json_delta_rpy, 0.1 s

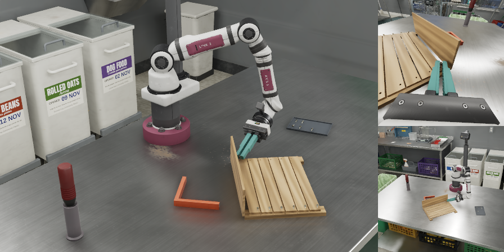R 331 6 36, 16 -93 -34, -99 -17 0, 6. Camera 1293 -1259 952, -61 65 -45, 74 67 -3

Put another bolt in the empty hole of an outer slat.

{"arm": {"position": {"x": 0.0, "y": 0.2, "z": -1.3}, "grip": 0.00}}
